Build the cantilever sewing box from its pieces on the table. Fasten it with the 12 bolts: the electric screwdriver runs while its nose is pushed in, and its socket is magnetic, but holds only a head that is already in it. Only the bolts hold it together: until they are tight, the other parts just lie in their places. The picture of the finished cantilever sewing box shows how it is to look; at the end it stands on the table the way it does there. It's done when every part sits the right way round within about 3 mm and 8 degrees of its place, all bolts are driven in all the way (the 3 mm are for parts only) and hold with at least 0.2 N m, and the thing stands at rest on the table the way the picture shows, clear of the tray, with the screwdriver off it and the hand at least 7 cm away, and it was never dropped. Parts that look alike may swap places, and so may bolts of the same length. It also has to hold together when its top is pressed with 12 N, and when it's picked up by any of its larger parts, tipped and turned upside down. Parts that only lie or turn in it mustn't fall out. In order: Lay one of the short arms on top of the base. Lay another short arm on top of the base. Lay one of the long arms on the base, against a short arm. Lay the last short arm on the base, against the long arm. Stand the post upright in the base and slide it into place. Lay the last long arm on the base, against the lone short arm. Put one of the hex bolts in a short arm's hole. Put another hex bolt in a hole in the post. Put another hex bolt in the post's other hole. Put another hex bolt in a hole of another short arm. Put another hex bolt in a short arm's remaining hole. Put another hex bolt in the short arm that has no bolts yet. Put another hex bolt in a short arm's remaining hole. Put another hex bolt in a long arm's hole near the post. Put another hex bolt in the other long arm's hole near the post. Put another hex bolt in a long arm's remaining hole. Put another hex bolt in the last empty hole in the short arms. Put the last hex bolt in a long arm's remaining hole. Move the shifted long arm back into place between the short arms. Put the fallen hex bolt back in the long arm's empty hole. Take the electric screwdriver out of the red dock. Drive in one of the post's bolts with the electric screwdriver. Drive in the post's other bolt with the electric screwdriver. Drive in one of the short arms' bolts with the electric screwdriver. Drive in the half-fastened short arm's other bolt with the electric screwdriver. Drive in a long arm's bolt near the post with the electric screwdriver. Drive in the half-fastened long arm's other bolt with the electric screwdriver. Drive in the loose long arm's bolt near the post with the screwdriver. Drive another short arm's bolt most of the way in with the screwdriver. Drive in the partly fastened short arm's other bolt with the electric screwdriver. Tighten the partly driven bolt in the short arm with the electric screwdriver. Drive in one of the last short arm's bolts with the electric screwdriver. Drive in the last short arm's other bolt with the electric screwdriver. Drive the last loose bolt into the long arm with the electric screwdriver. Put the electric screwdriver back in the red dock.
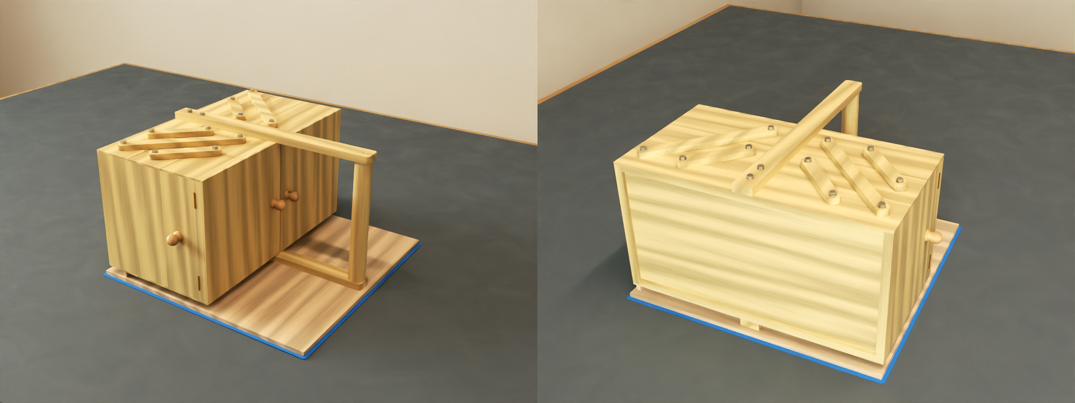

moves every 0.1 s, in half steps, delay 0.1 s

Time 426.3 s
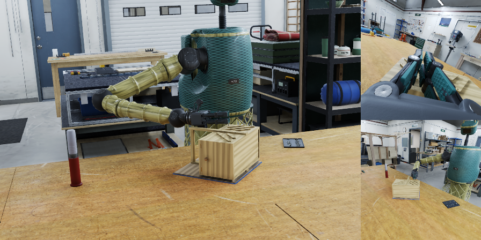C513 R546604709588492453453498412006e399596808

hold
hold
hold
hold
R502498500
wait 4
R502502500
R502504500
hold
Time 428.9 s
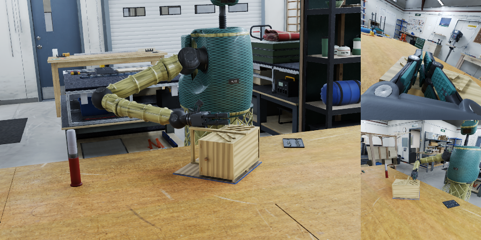C513 R546605709588492453453498412006e399594806

R502504500
R502508500
R502508500
R500506500
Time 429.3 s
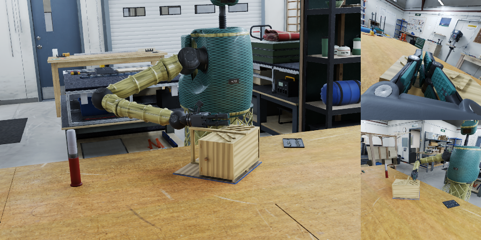C513 R546606709588492453453498412006e399594806

R502504500
R502504500
R502502500
hold
R502502498
hold
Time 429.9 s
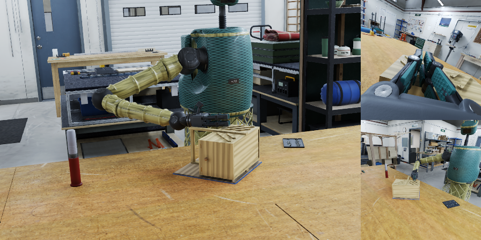C513 R546607709588492453453498412006e399595806

R500500498
hold
R500500500
R500502502
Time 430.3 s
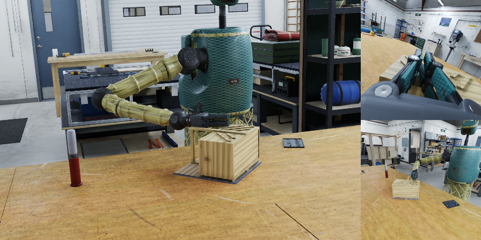C513 R546607709588492453453498412006e399594806

hold
R502500502
hold
hold
R502502500
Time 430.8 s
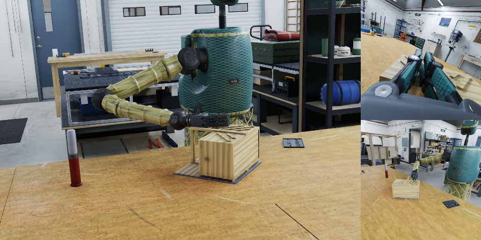C513 R546607709588492453453498412006e399595806

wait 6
R502500500
Re494428469
hold
hold
hold
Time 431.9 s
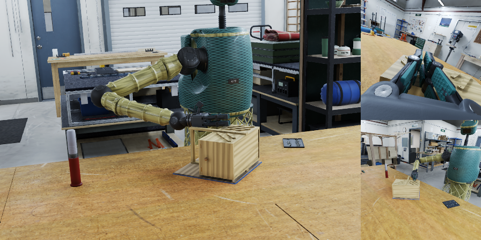C513 R546607709588492454453498412006e398589803

hold
hold
hold
hold
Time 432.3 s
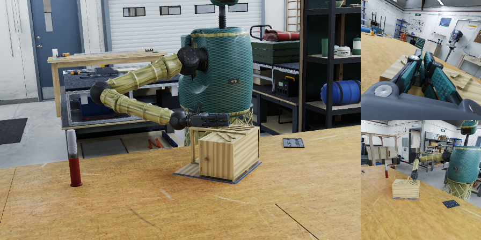C513 R546607709588492453453498412006e398586802

hold
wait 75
R500500500500500500515
R500500500500500500507
hold
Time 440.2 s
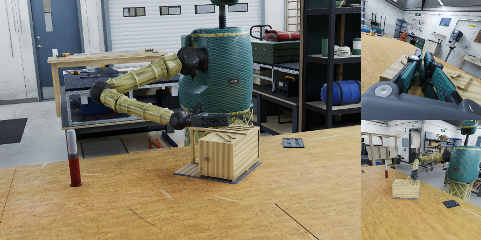C513 R546607709588492453453498412011e398586802

R502498500
hold
hold
hold
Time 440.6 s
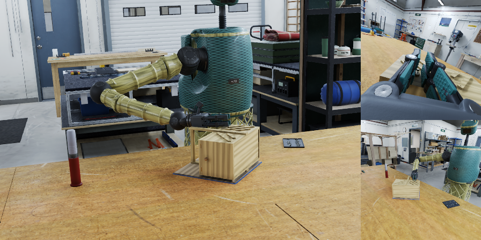C513 R546607709588492453453498412013e398586802

hold
hold
R502494502
R502486502
R505480505503500504500
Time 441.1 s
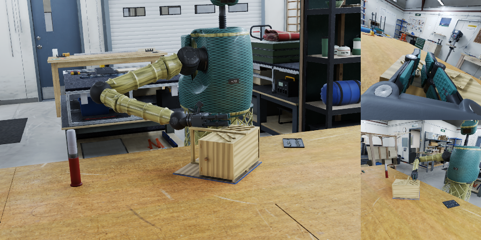C513 R546606709588492453453498412013e398586802

R513478508507500509500
R520474515510500513500
R526476520514500518500
R529482522519500523500e508526501
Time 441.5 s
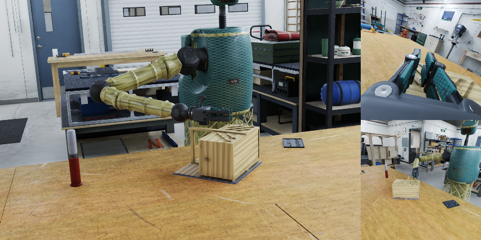C513 R549601711588501453453500412013e398584803

R533488525523502527500e512522487
R537490525523502527500
R541492528525502525500e521498460
R540494532527504526500e526488453
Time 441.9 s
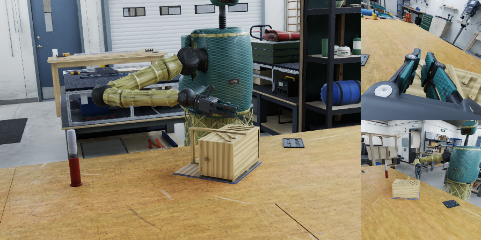C513 R556599716585525454451505413013e400589800

R540496534527506526500e531488446
R540498534527506524500e536490440
R540500532529508522500e543488435
R542506534529510522500e549486432
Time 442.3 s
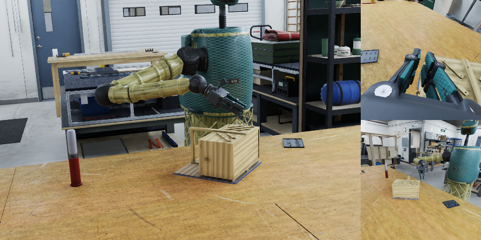C513 R564598723577548458446514417013e406587789

R544512536529510522504
R544516534530512520500
R542520530530514518500
R541522528528516516500
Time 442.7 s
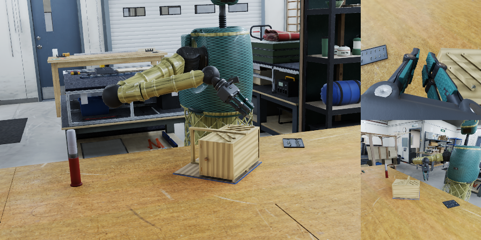C513 R573601730565567464436522426017e418586775

R540526530526518516500
R538526531526520516500
R538524533526522516500e574518447
R536524531524524513500
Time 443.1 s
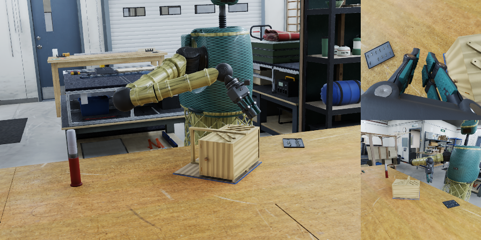C513 R581607736552580471424528441017e432589763

R537524529525524511504
R537522529523526511500e572514461
R535522529521526511500
R533520527521528511500
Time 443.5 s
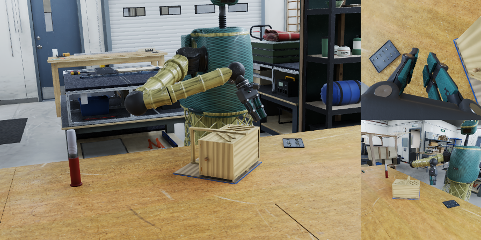C513 R589612742541588477413530462021e448592753

R531518524521528511500e568516473
R533520527519530511500
R535524529517530508506
R533520527515530508500e563520482
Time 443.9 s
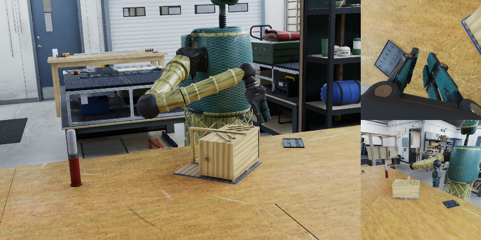C513 R596616748530594483405528486021e462596747

R533518527515532508500
R535520527515534508500
R533520527513534506500e553496483
R531520524511534506500e545476480
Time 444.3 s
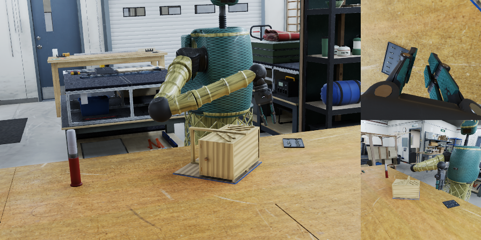C513 R603621754521597488403522513027e475599744

R529516524511534506500e541466479
R527516522511534506500e541472483
R525516522509534505500
R525516523509534505500e542482485
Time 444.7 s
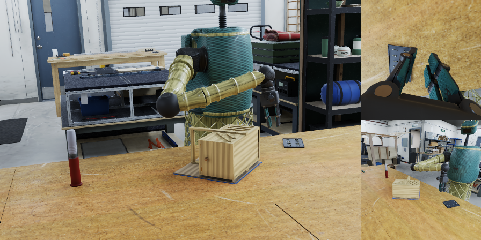C513 R609625758514599491409517539027e485594740

R529516524509534505500e542478485
R529516522507536505500
R529516524507536505500
R526518520506536503500e538482491
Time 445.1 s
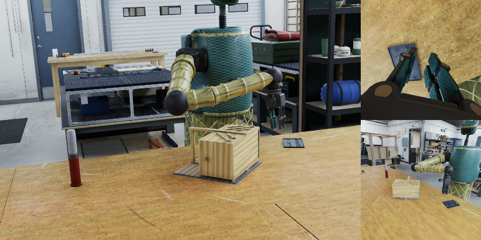C513 R615628763508599494422510562027e494591737

R526516518506536503500
R526514520506536503500
R525516523506536503500
R525516522503536504500
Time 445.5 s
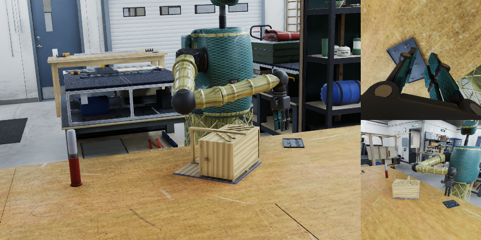C513 R621632768505600497442505581027e502590736

R525514522503536504500e539494497
R525514522502538502500e535482495
R524512519502536502500
R522512519502536502500
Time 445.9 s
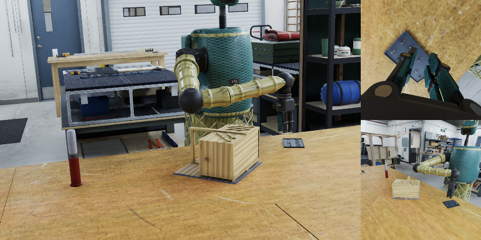C513 R626635772501600498466503594027e510589736

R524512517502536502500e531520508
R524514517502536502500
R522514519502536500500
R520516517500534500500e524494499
